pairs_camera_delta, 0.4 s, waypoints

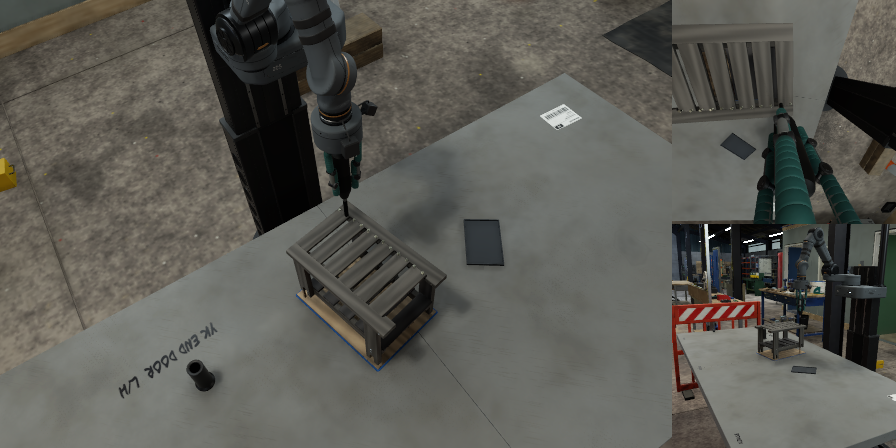R 16 -93 1215, 8 60 80, -99 -3 13, 37. Base. Camera 1242, -8 -60 -80

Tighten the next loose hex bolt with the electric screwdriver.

position x=+5 y=-3 z=-18 rotation rx=+0.0 ry=+0.1 rz=-0.1 grip=-17 | base forward=+0 left=-1 turn_left=+0.0
